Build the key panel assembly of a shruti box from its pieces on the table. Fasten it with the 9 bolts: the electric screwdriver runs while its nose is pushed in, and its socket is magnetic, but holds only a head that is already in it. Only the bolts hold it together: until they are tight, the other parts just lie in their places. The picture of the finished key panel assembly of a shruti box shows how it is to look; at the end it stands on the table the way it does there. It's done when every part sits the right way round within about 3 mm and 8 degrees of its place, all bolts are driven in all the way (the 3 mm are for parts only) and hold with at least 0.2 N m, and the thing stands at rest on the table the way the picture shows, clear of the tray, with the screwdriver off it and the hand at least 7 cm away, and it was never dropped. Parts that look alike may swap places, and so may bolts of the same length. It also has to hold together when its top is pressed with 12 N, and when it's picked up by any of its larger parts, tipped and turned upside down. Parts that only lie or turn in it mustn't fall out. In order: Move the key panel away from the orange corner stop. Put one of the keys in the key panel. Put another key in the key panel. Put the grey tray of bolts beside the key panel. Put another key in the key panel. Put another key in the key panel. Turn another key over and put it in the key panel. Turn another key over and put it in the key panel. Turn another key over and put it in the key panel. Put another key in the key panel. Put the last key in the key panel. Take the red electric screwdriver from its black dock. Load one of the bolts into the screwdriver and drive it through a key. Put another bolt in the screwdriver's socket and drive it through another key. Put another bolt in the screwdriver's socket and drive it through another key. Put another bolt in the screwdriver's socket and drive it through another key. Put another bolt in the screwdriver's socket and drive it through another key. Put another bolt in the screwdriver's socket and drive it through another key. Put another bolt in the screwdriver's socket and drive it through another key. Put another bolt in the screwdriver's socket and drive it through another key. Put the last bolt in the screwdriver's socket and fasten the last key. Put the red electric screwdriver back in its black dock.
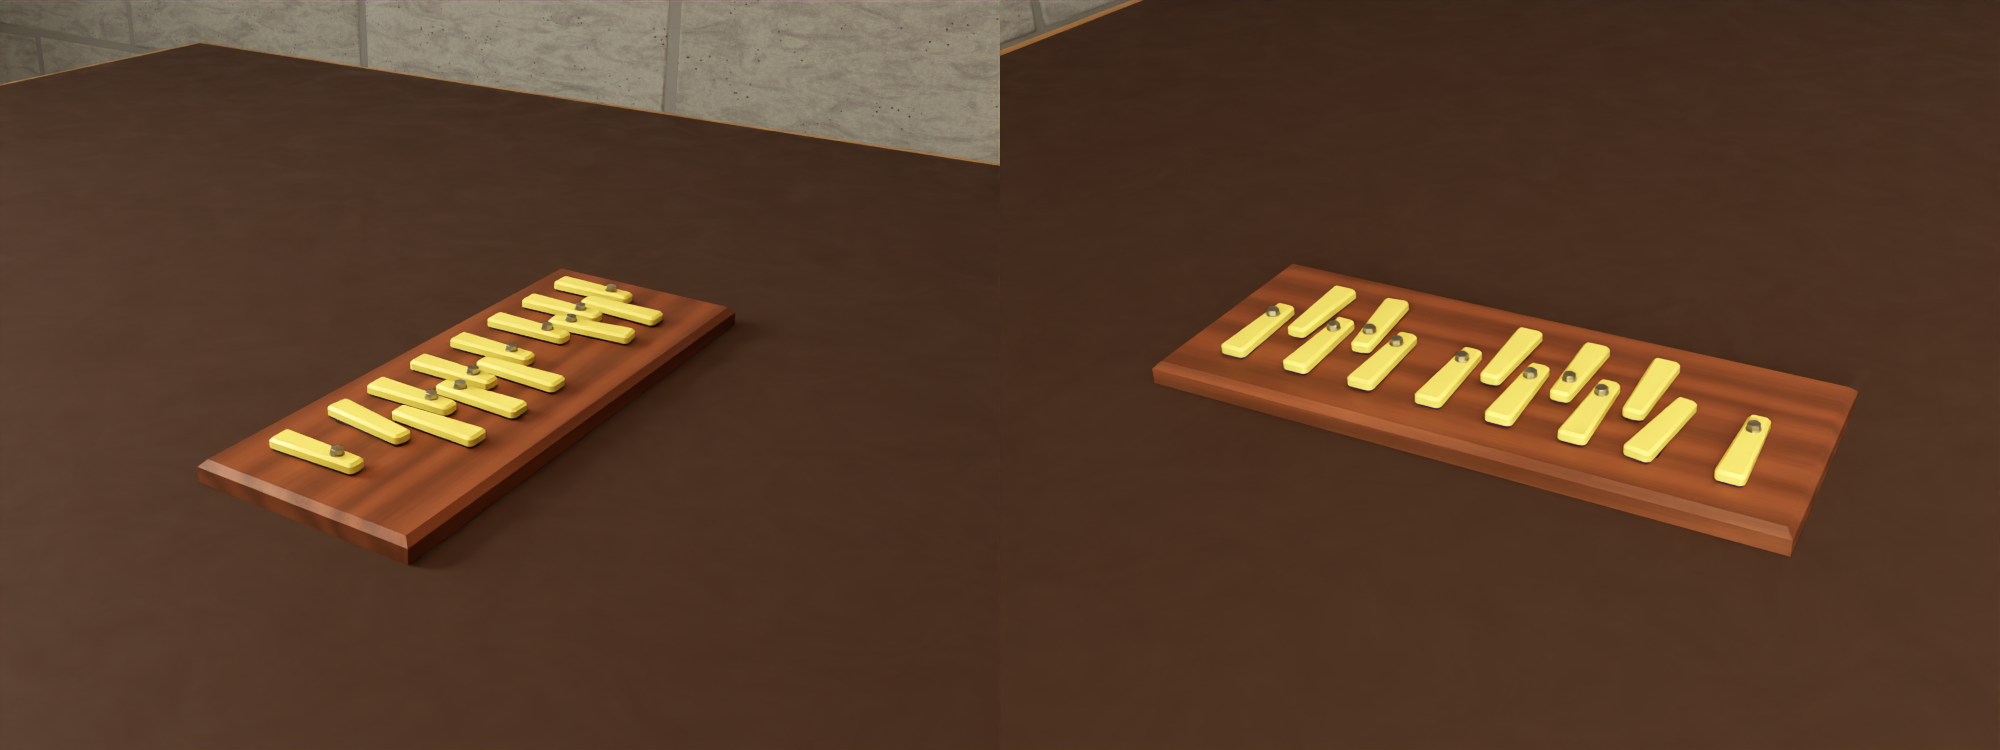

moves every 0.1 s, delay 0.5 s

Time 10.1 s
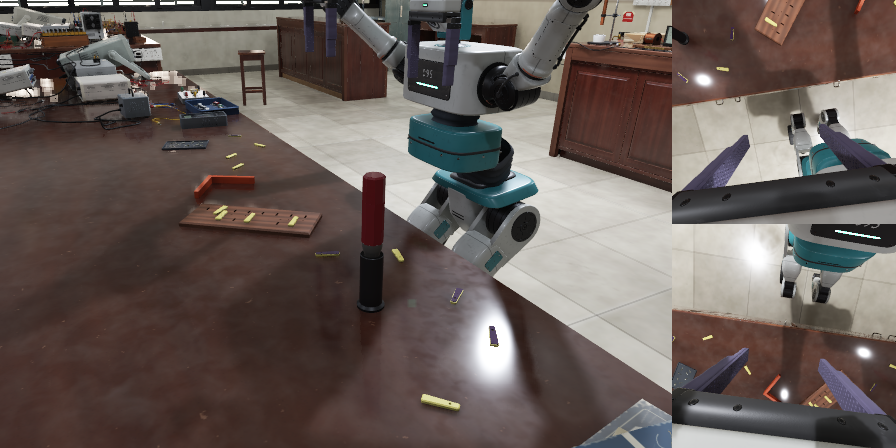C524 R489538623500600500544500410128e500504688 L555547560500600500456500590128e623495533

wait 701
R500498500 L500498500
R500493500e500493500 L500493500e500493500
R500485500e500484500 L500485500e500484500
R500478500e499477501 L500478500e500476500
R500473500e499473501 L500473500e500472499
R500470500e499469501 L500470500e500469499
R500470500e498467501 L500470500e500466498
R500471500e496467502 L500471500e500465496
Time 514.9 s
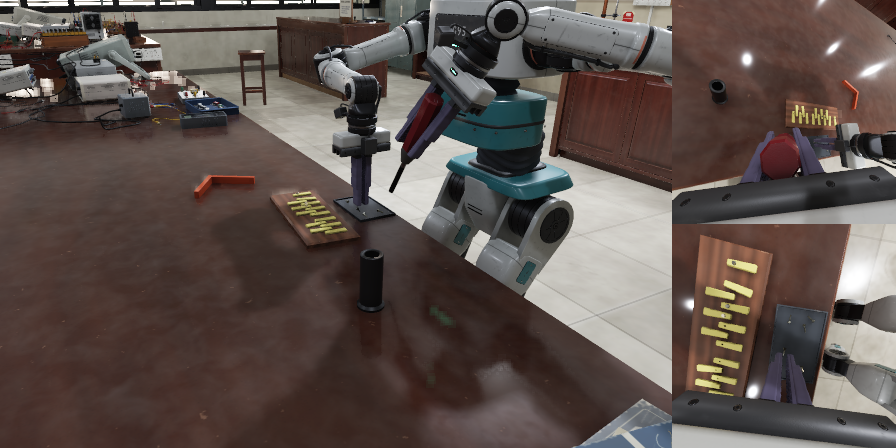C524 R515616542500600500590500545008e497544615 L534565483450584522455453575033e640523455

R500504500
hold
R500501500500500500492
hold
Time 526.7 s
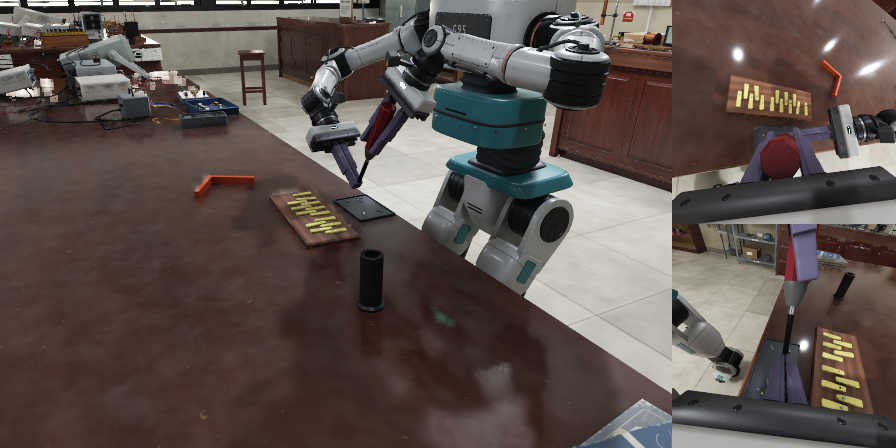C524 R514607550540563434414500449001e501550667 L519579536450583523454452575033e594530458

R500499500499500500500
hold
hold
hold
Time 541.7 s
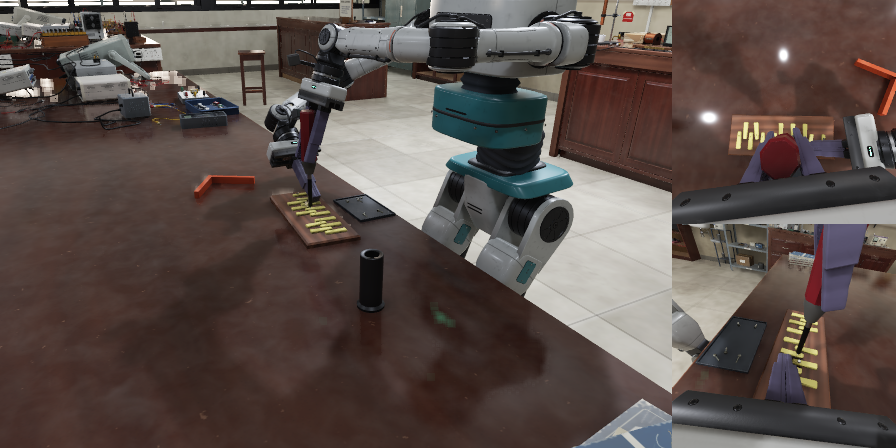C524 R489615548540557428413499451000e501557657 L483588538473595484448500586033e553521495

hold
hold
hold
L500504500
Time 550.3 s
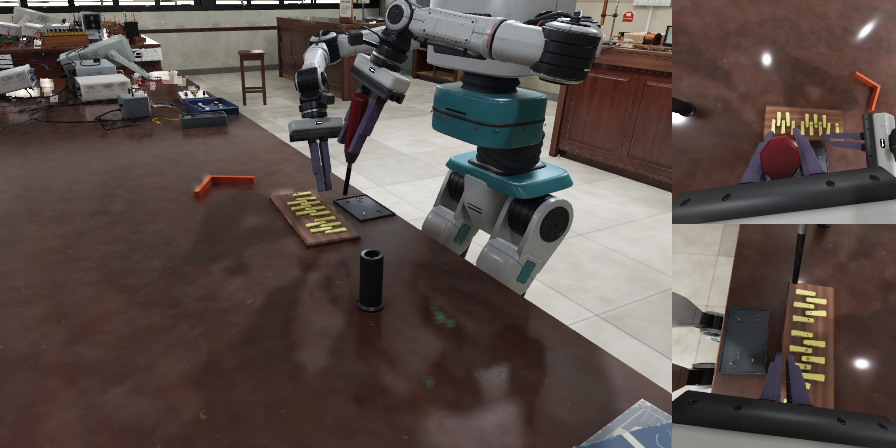C524 R495611550512594467406500467008e492536649 L509573510460592504450475583033e589520460

R509501502501532500500 L526492471506500503500
R508501502501532499500 L521493477505500503500
R508500502501532499500e500499494 L515495484503500502500
R509501503502532499500 L509496491502500501500
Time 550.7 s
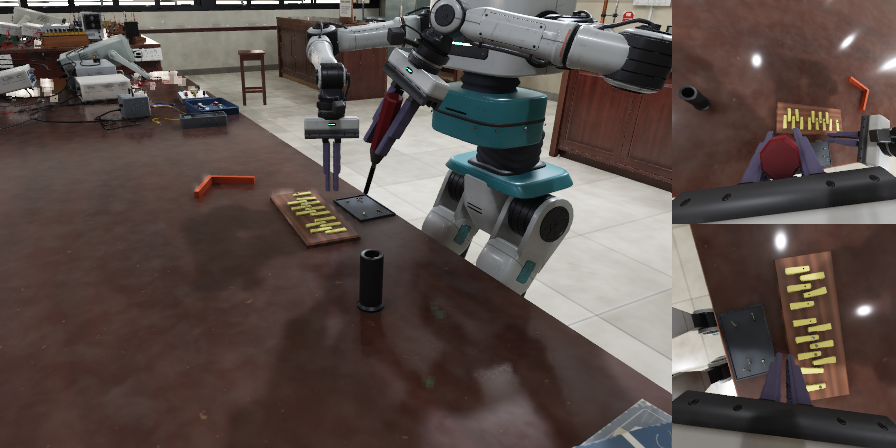C524 R498611552500599487400499493008e491530634 L520569497454588513452464580033e615523453

R509501504502532499500 L503497496
R510501503501532498500
R510502503501531498500
R510502503501531499500
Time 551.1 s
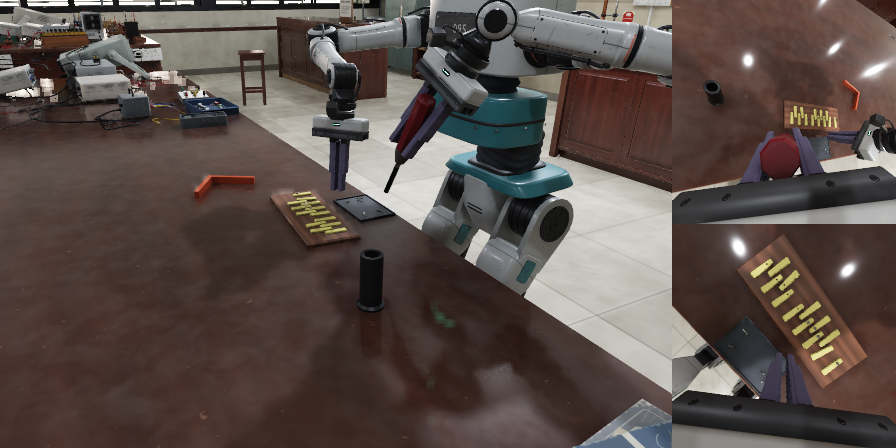C524 R502611553495599491411500545008e491531632 L532566485449584521454453576033e637523454

R510501504501532499500
R510501503500532498500
R509502503500532498500
R510501503500532498500
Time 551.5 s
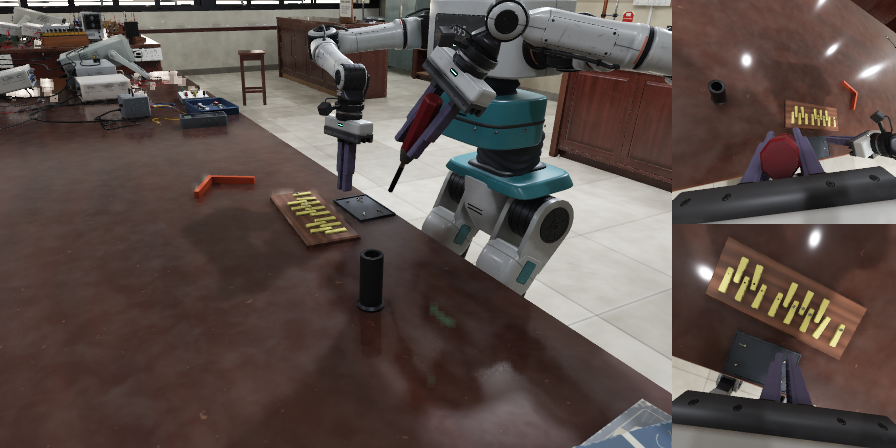C524 R506611554494600496437500578008e491532629 L533565483449583522455452575033e640523455

R510501503500531498500
R510501503500531498500e501503500
R510501502500532498500
R510502502499531498500
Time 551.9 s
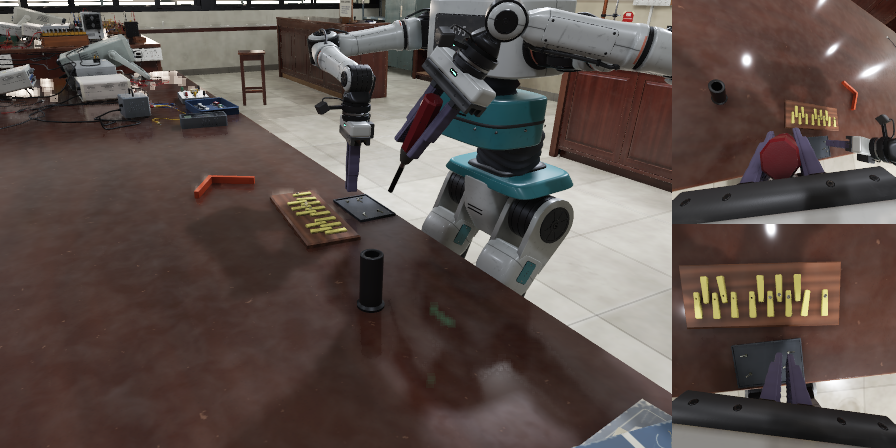C524 R510612555495600499486500599008e492534628 L533565483449583522455452575033e640523455

R508503501499527499500
R505503501500522499500
R504506501500512499500
R502508500
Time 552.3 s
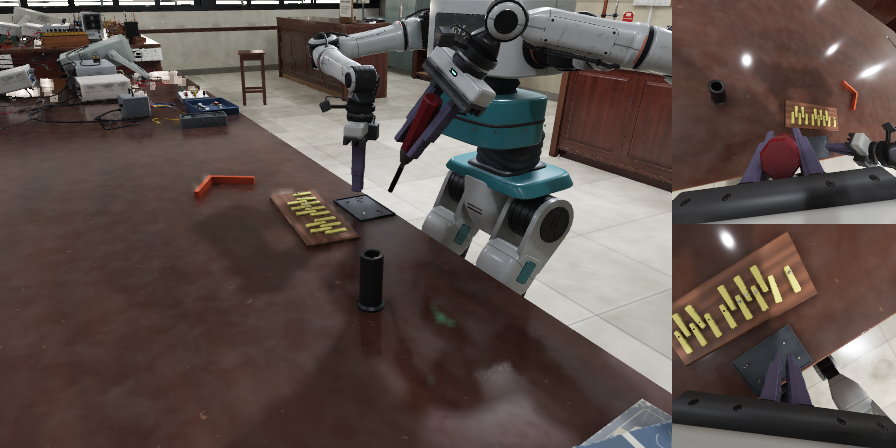C524 R514612556498600501527500596008e492536628 L533565483449583522455452575033e640523455

R501506500
hold
hold
hold
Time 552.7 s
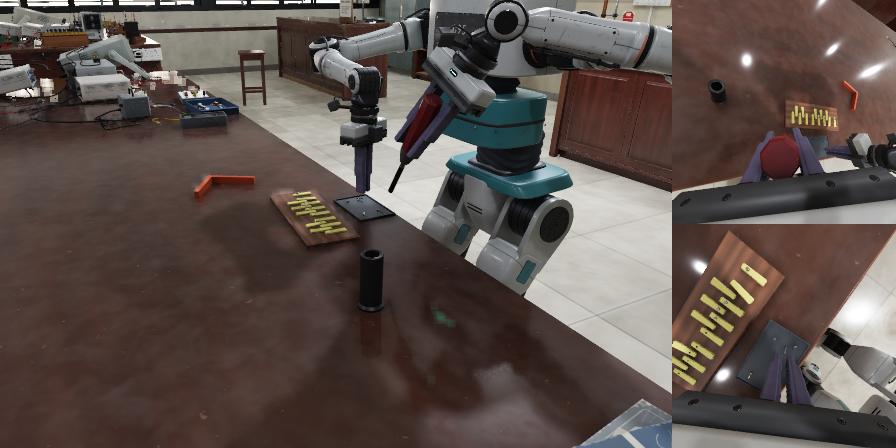C524 R518614557500600500565500576008e493539628 L533565483449583522455452575033e640523455

hold
hold
hold
hold
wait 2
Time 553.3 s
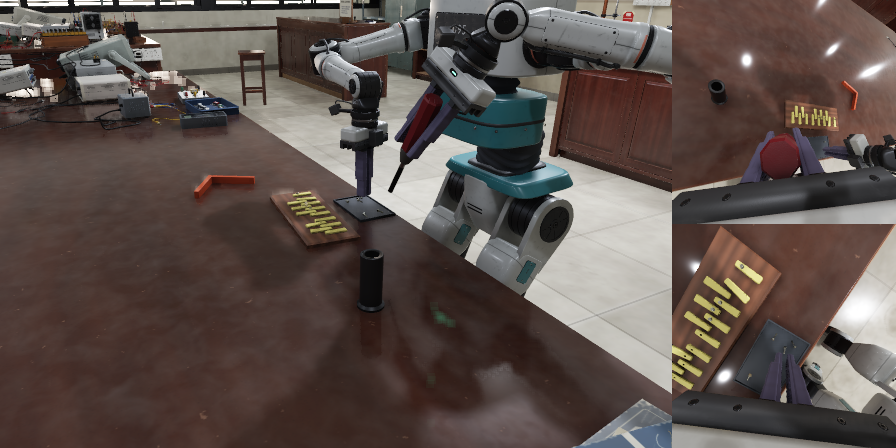C524 R518616557500600500565500576008e493541628 L533565483449583522455452575033e640523455

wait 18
R500501500
R499504501500501500500
R499508501
R498510500500501500500
R499509500500501501500
R499507500
R500505500
R500503500
hold
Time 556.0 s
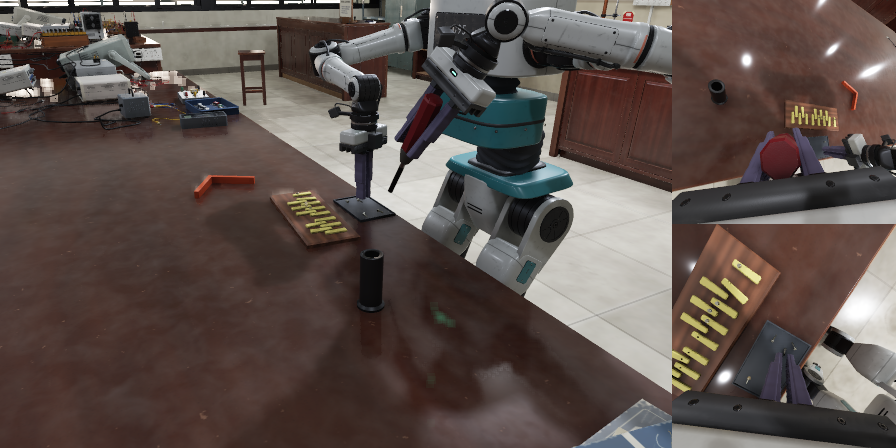C524 R518618557501600500566500575008e493542629 L533565483449583522455452575033e640523455

hold
R500500500500500500492
hold
hold
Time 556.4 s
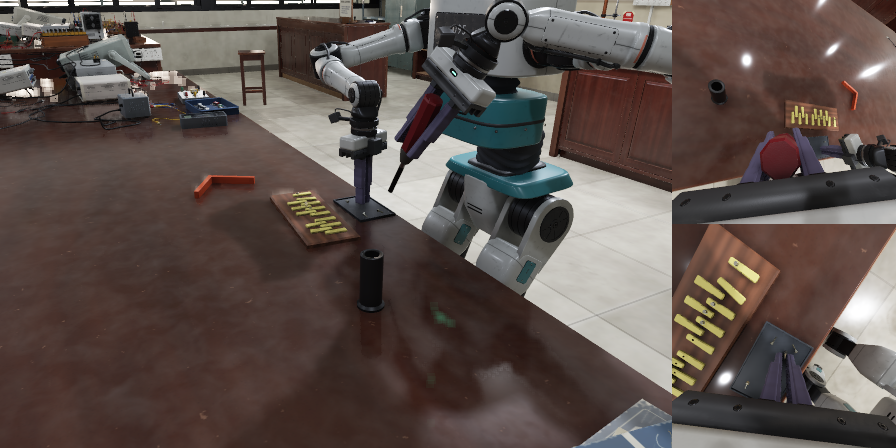C524 R517621557500600500567500574008e494543628 L533565483449583522455452575033e640523455

hold
hold
hold
hold
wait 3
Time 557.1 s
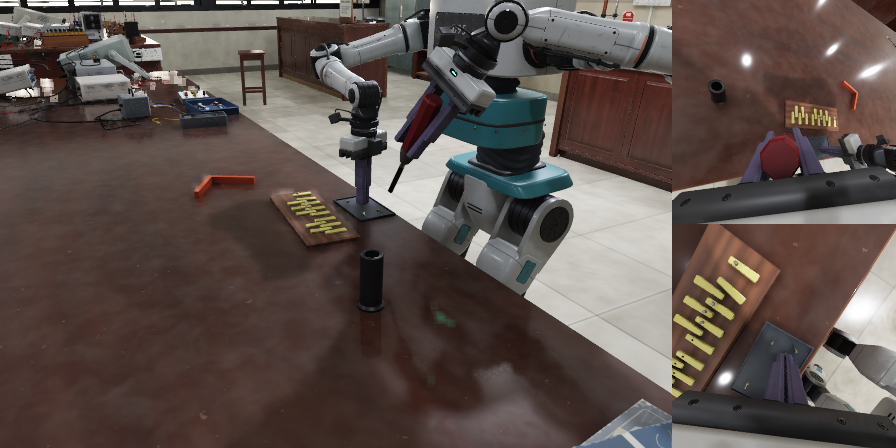C524 R517621557500600500567500574002e494543628 L533565483449583522455452575033e640523455

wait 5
R500499500
R500494501
R500489500500499500500
R499486499500495500500
R499486498500488500500
R499490499501479501500
R499495499501472501500
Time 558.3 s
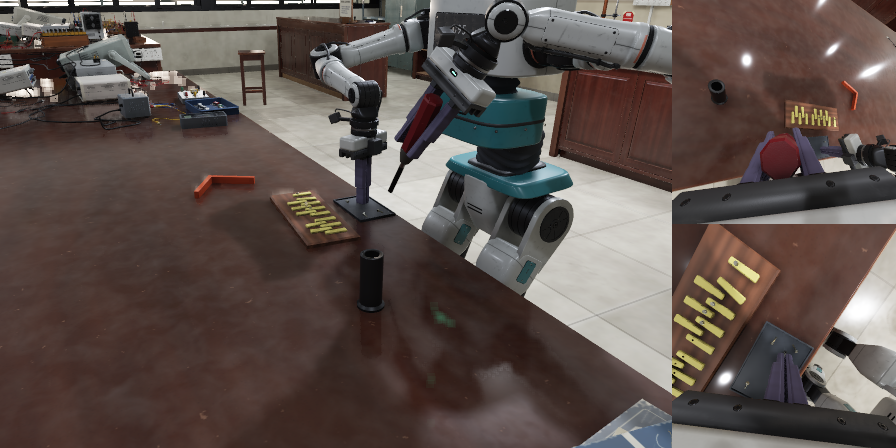C524 R517621557500600500567500574002e494543628 L533565483449583522455452575033e640523455

R499497499501469501500
R499497499500469501500e499490497
R499497499500470502500
R498497498500470502500
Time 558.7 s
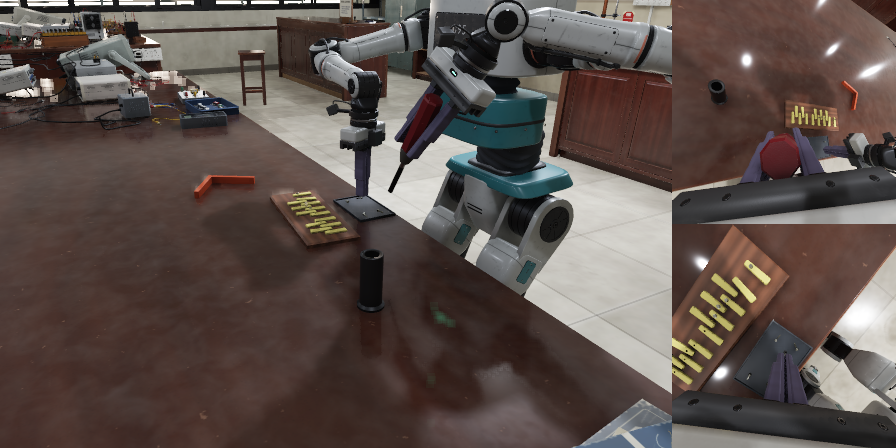C524 R517615557499600500557500582002e493540628 L533565483449583522455452575033e640523455

R498498498500469502500
R498497498499469502500
R499497498499469502500
R499497497499469501500
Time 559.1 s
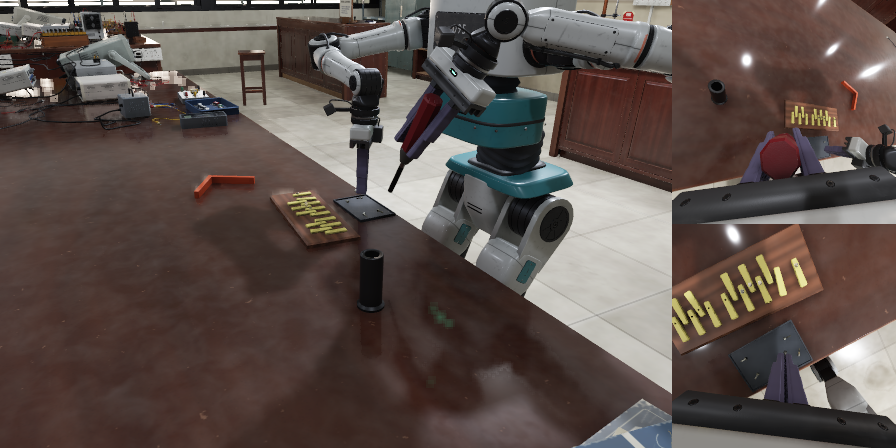C524 R516614556497600500514500599002e493537627 L533565483449583522455452575033e640523455

R499497497499469501500
R499497497499469501500
R499498498499469501500
R500498498499469501500
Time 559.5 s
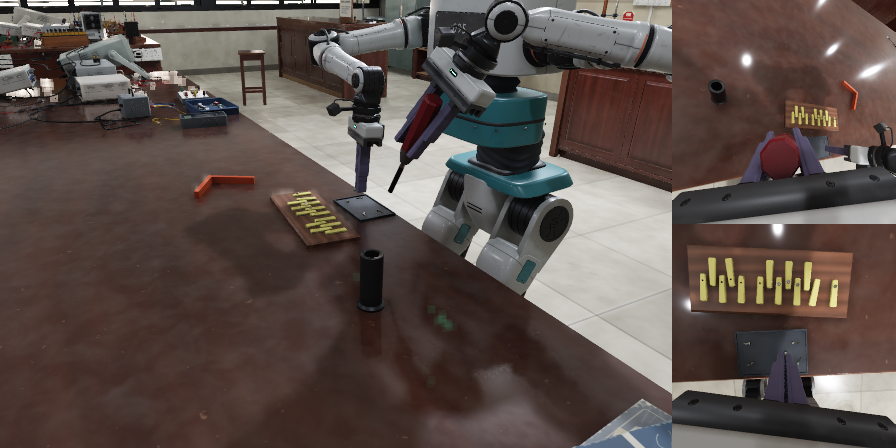C524 R516613555494600498468500595002e492534626 L533565483449583522455452575033e640522455

R500498498498469501500
R499498498498469501500 L500499501
R499499498498469501500 L499499505
R500499498499469501500 L498499512
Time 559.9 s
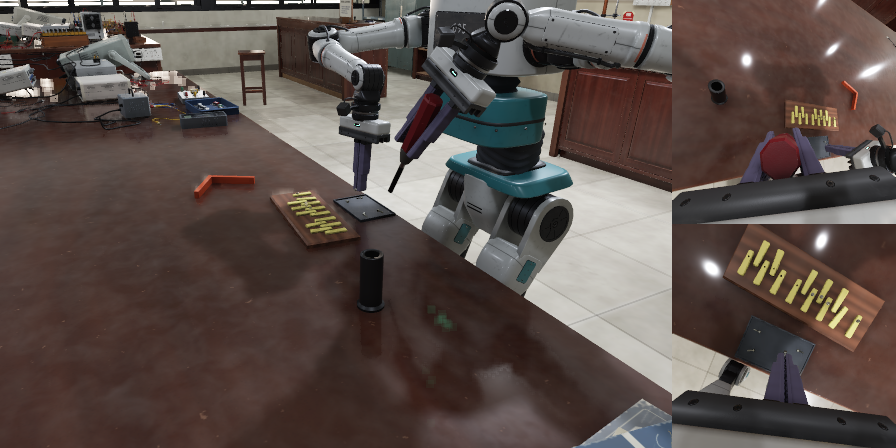C524 R516611554494600494428500570002e492532627 L533565483449583522455452575033e640522455

R500498498499469500500e499494502 L496500523
R500498498498470499500 L493501532
R500498497494473499500 L491501540e476499496
R499497496488477498500 L491501545
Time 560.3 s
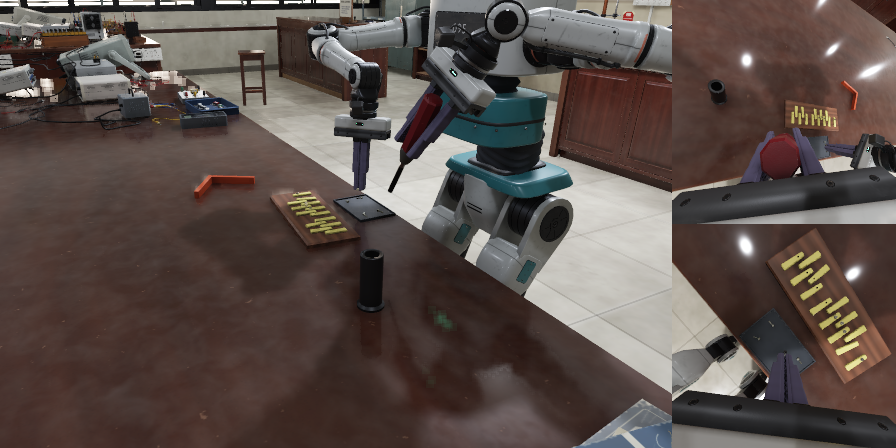C524 R515611553496599490406500535002e491530629 L533565483449583522455452575033e640522455

R499497495481482494500 L491502547
R499497495475487490500 L491503547
R499496496473490488500 L490502547e457498501
R500495497473491488500 L491503546
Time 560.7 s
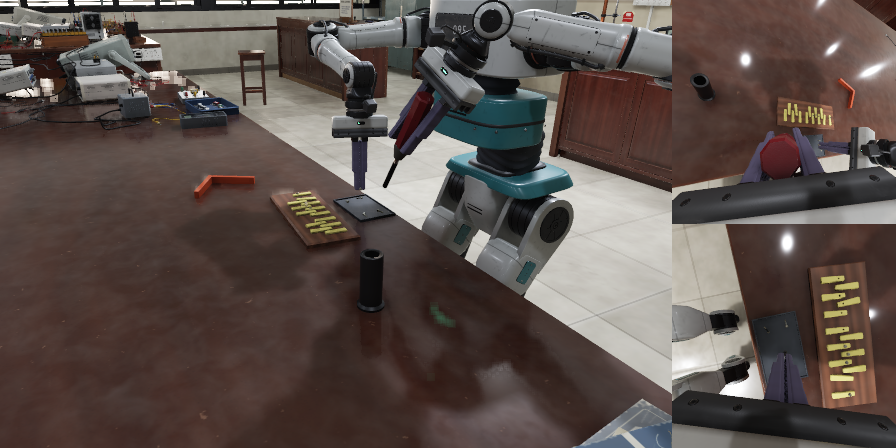C524 R515610552502599486401500484002e491529631 L531566494449583522455452575033e635524454

R499495497475492489500 L492504538
R499496498478493490500 L493505529
R499497499484495492500 L494508520
R499498500491497495500 L495511513
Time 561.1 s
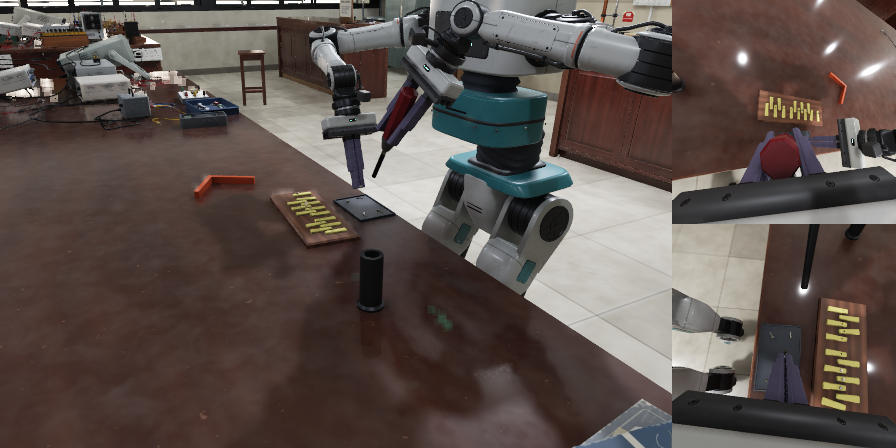C524 R515609550515592464408501462002e492533647 L527567512449583522455452575033e620524453

R501499500496498498500 L497512508
L498509505
R500500500 L499504503
hold
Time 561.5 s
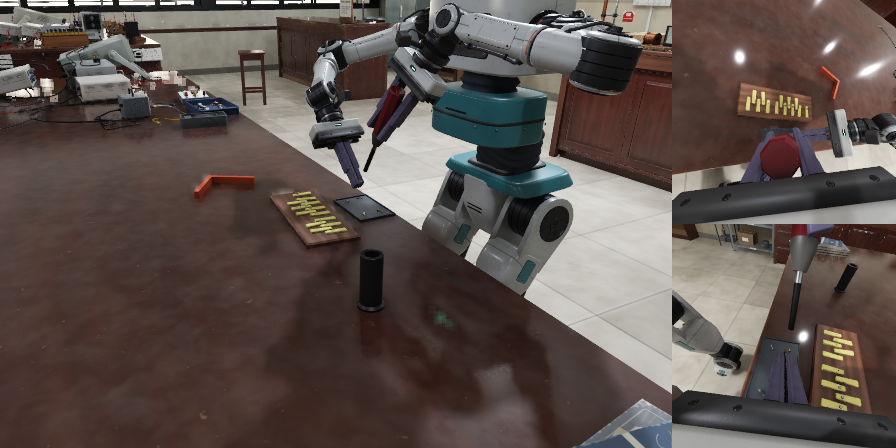C524 R515607549536569437413500451002e498544665 L523569529449583522455452575033e603524455

L501499500
hold
hold
hold
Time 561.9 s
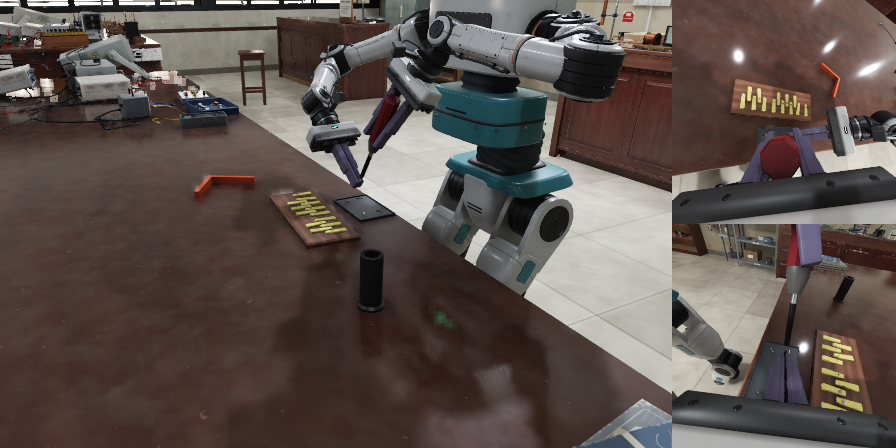C524 R515607549541562433414500448002e500547667 L521575533449583522455452575033e598526457

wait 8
L500499500
hold
L500500501
L499502502
R500499501 L498503502
L499503502
L500502501
L500501501
hold
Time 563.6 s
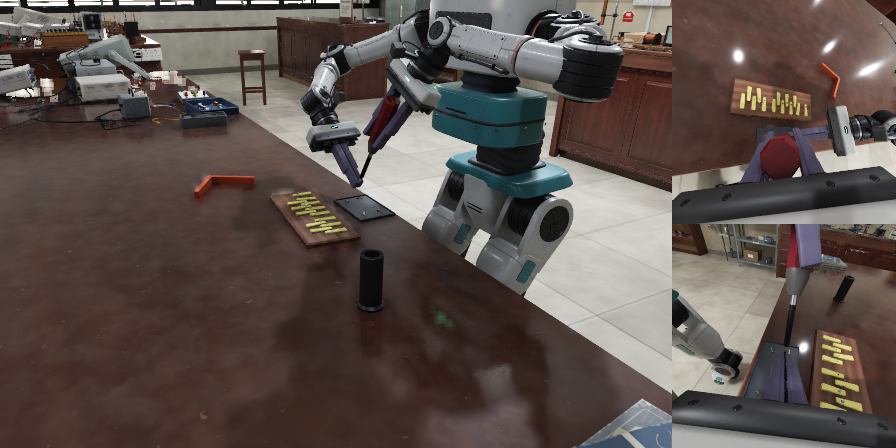C524 R515607549541562433415500448002e500547667 L521575534449583522455452575033e598527457

L500500501
L500500501
L500501501
hold
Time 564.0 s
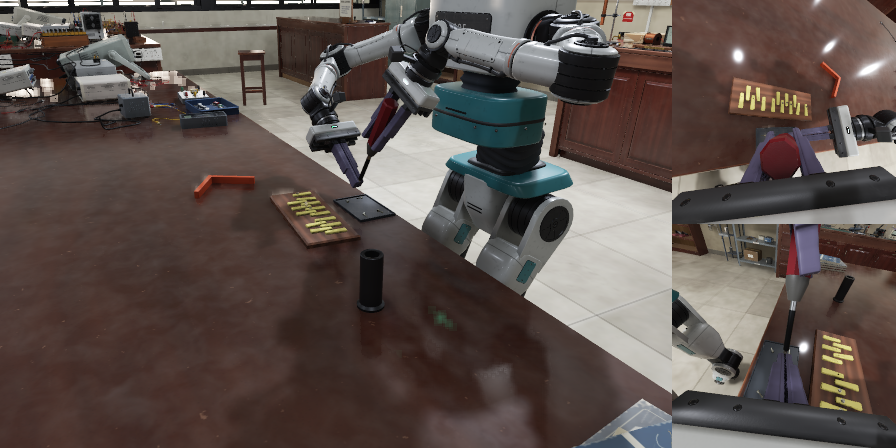C524 R515606550541562433415500448002e500547667 L520577534449583522455452575033e597528457

L500500500
hold
hold
hold
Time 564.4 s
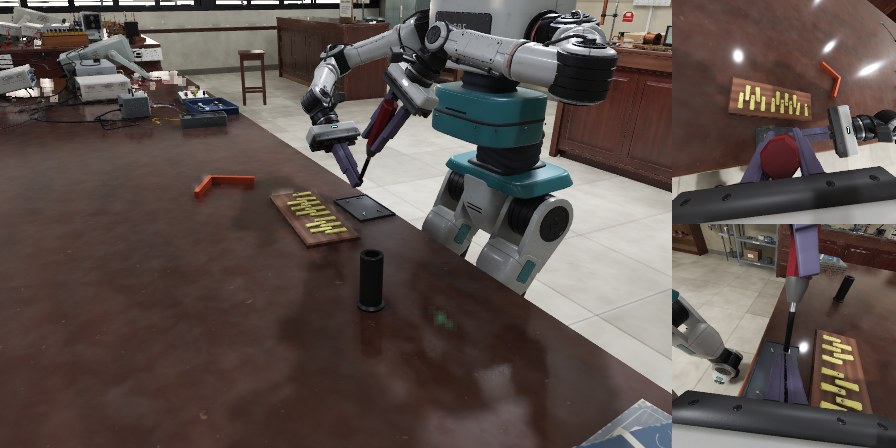C524 R514606550541562433415500448002e500547667 L520577535449583522455452575033e596528457

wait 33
L500500501
L500499502
hold
hold
hold
hold
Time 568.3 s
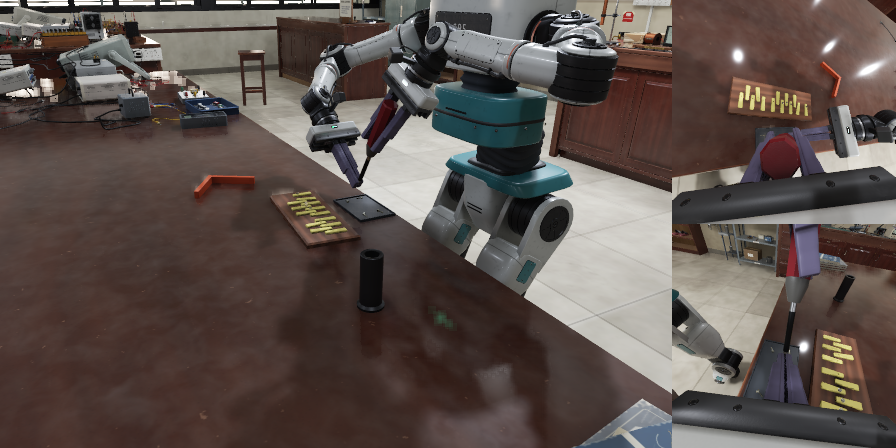C524 R514607550540562433415500448002e500547667 L520577535449583522455452575033e596528457

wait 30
L500501501e500497500
L500502501
L500503502
L499504502
R501498498 L499504502
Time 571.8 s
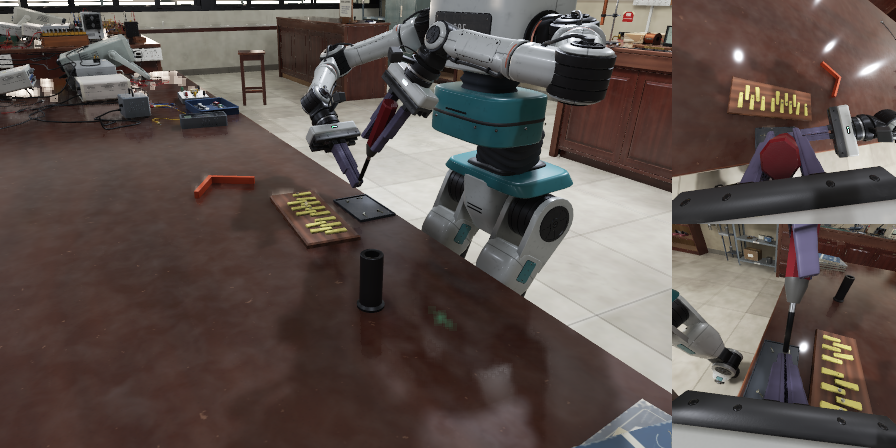C524 R514606550541562433415500448002e500547667 L520577535449583522455452575033e596528458

L499504502
L499503502
hold
hold
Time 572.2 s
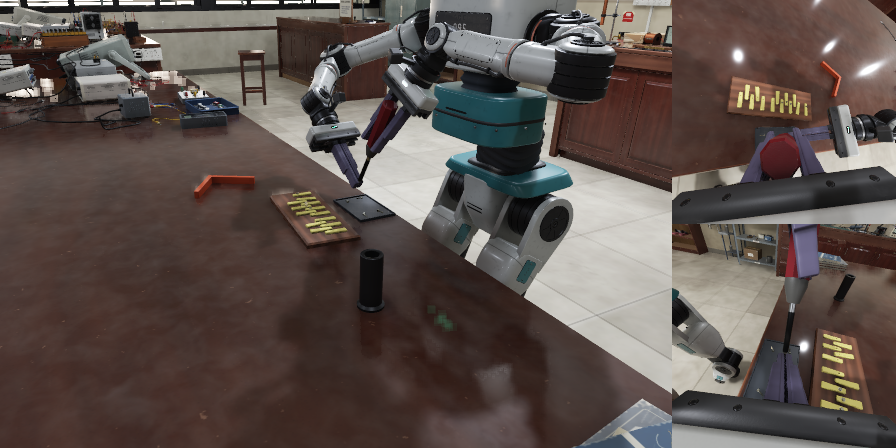C524 R514607550540563433415500448002e500547667 L520578535449583522455452575033e596527458

hold
L500501501
L500500501
L501498500
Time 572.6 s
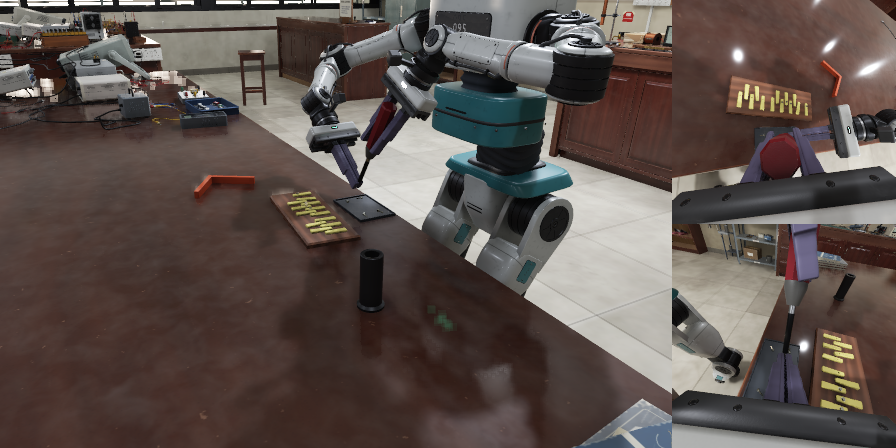C524 R514607550540563433414500448002e500547667 L520579536449583522455452575034e595528458

L501497499
hold
hold
hold
hold
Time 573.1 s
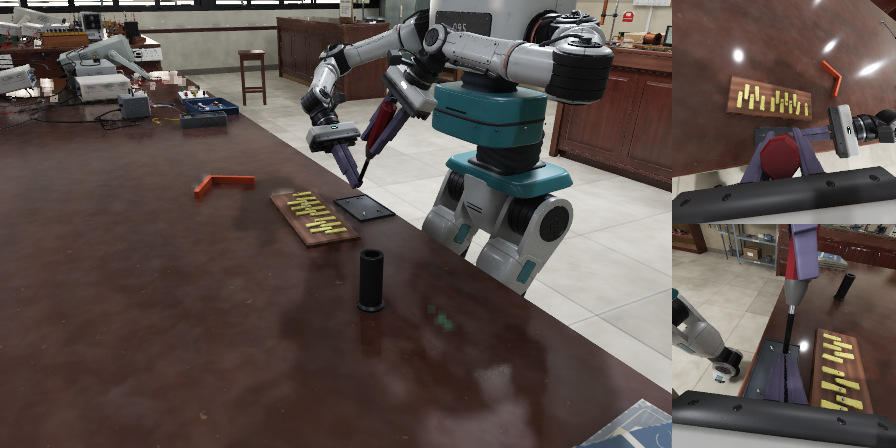C524 R514607550540563433414500448002e500547667 L520578536449583522455452575033e595528458

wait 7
R500499500499500500514
R500500499499500500512
hold
hold
hold
hold
hold
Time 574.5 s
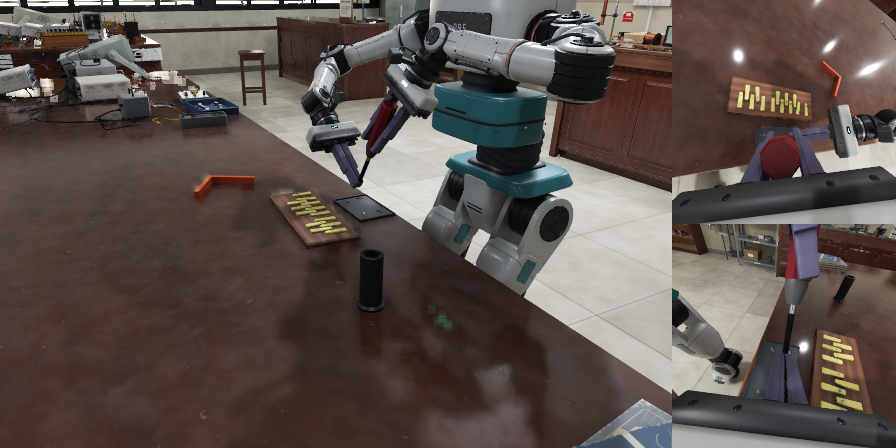C524 R515607550540562433415500448002e500547667 L520578535449583522455452575033e595527458

hold
R500500501
hold
hold
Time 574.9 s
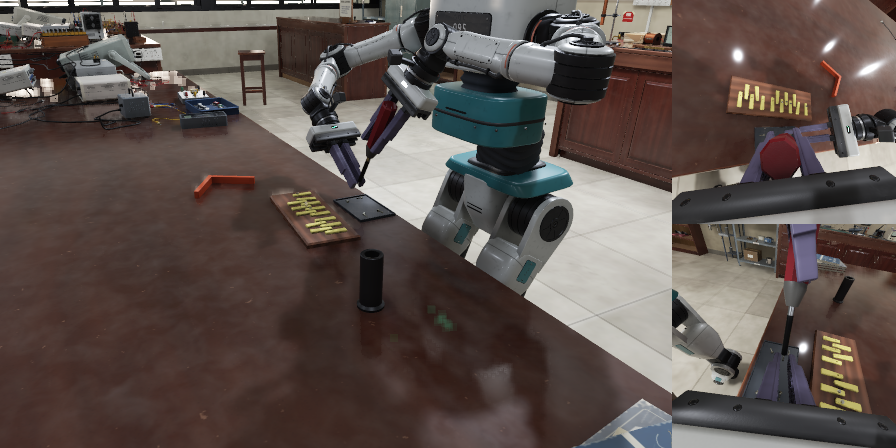C524 R515607549541562432415499448014e500547667 L520578535449583522455452575033e595528458

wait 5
L501498500
R499498502 L502495498
R498497503 L502491496
R496496504 L496488494497500498500
R493497503500500500497 L488488492494500497500
R487499498500501499507 L474494494491500495500
R483501492499501499490 L464501496488499493500
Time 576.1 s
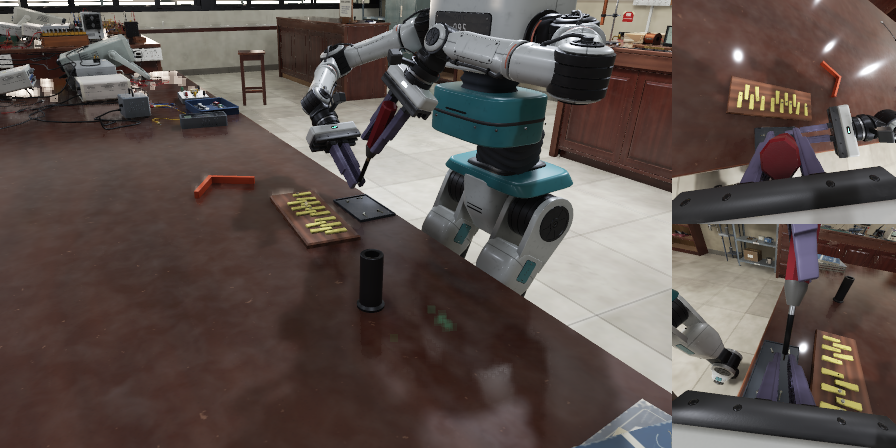C524 R514607549541562433415499448014e500547667 L520578535449583522455452575033e595527458

R478504488 L459503498486500492500
R474505486498501499496 L458503499485500492500
R473504486498502499500 L459503498486500492500
R473504487 L462503498487500493500
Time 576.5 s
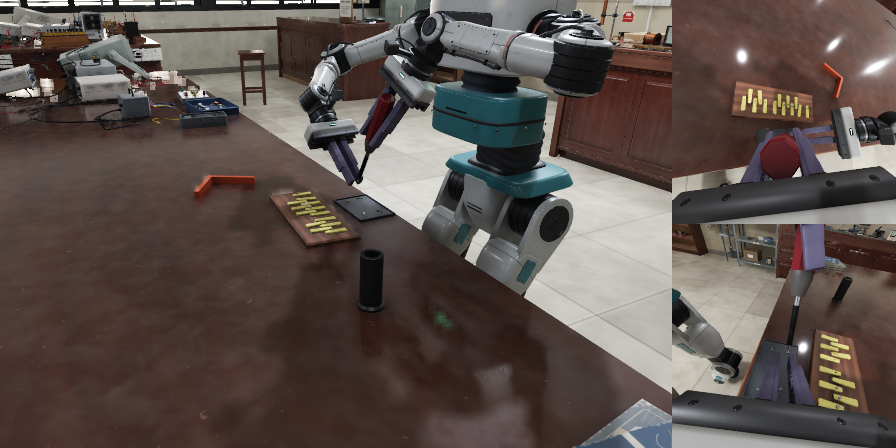C524 R513605551540562433415499448014e501547668 L519574533451585520454455577033e593524458

R477505489499501500495 L470503497488500495500
R483506491498501500500 L479506497491500496500
R490510495499501500500 L488510498495500498500
R495511497 L494513499
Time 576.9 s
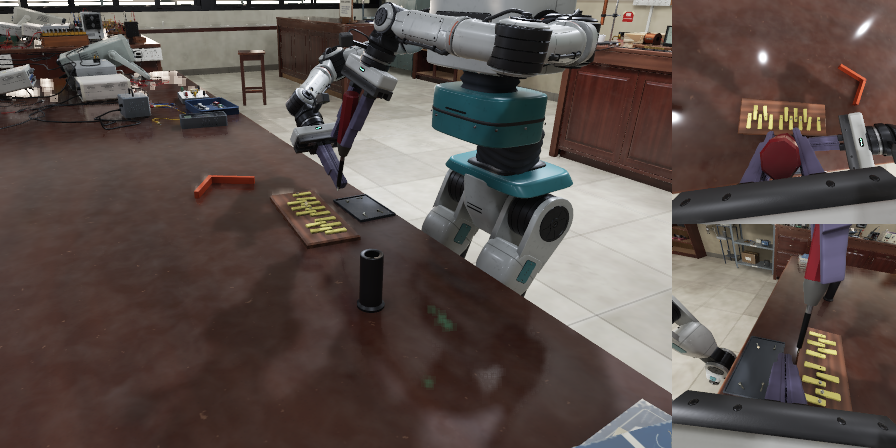C524 R503606546541560431414500449000e499549662 L501575531463593501449479584033e572519471

R498510499 L498513500
R499507500 L499509501
R499504500 L500504501
hold
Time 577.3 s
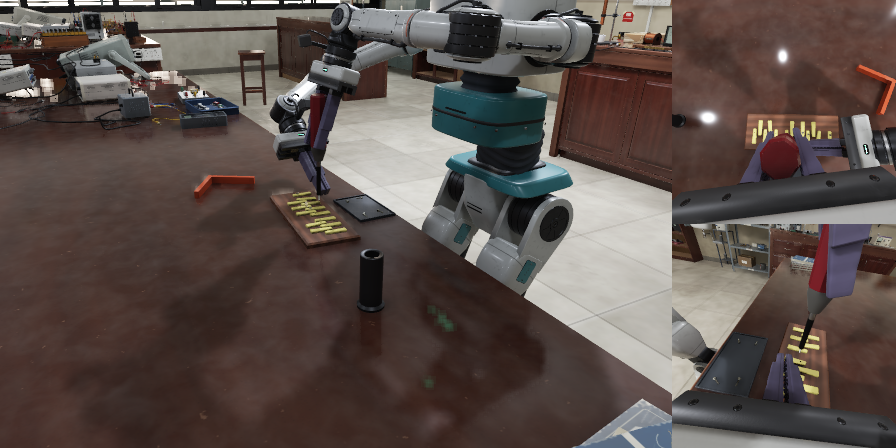C524 R494609541541558429413500450000e499553655 L488578530472595485448499585033e558515486

hold
hold
hold
hold
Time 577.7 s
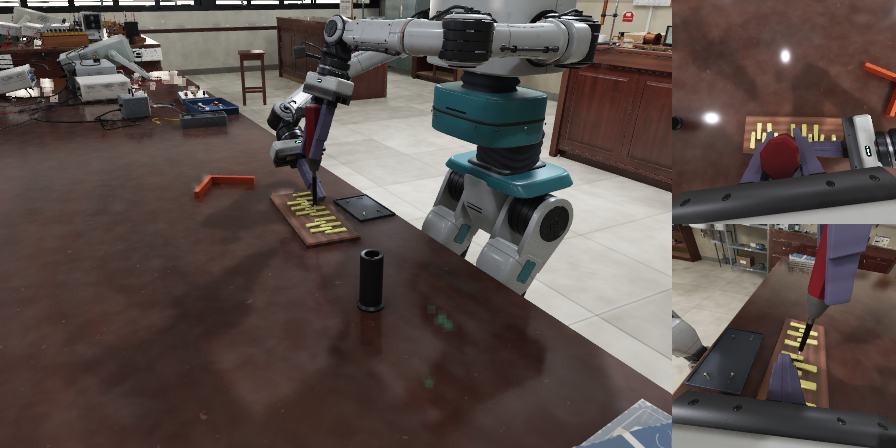C524 R492613541540558429413500451000e499555653 L486583530473595483448500585033e557518488

hold
hold
hold
hold
L500499500
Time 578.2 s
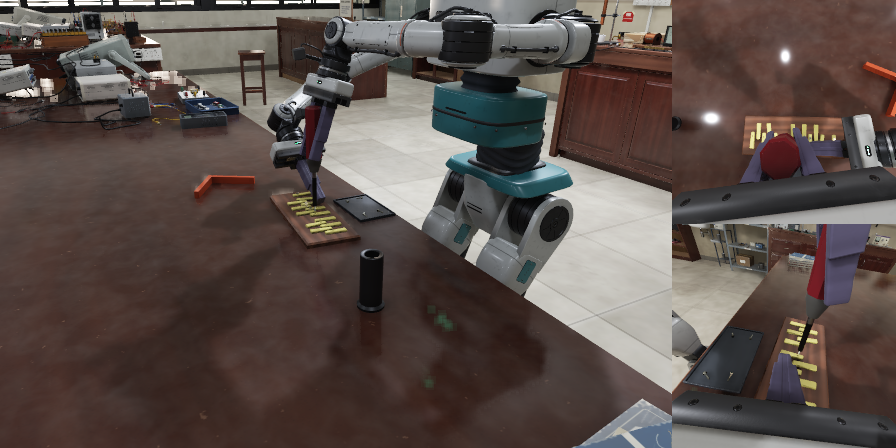C524 R492613540540558429413500451000e499555653 L486584530473595483448500585033e557518488

hold
hold
hold
hold
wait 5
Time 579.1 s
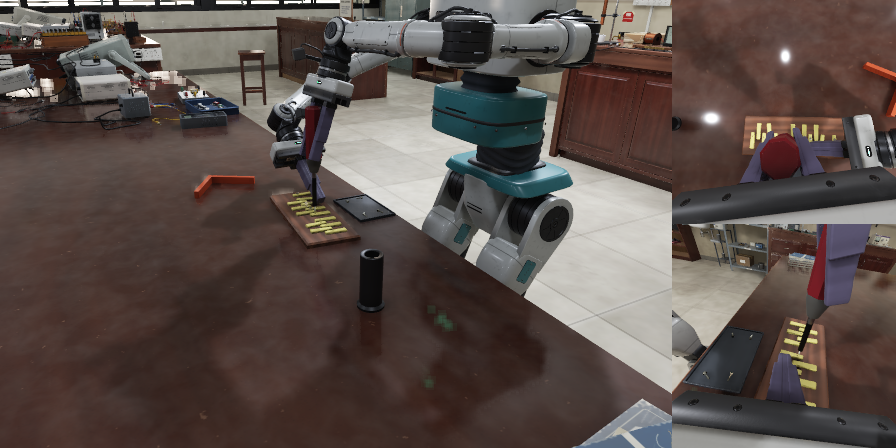C524 R492613540540558429413500451000e499555653 L486584530473595483448500585033e557518488

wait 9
R500501500
R500503500 L501500501
R500505500 L501502501
R501505500 L501502501
R501504500 L500501501
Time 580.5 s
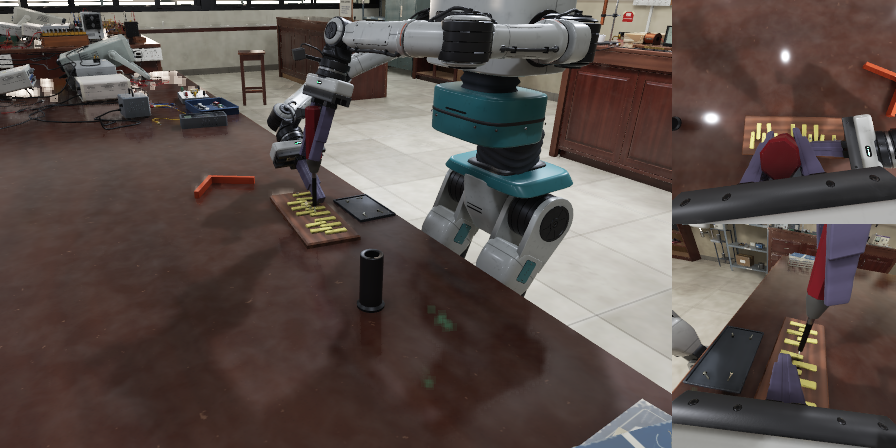C524 R492613540540558429413500451000e499555653 L486584530473595483448500585033e557518488

L500501501
L501501500
L501501500
hold
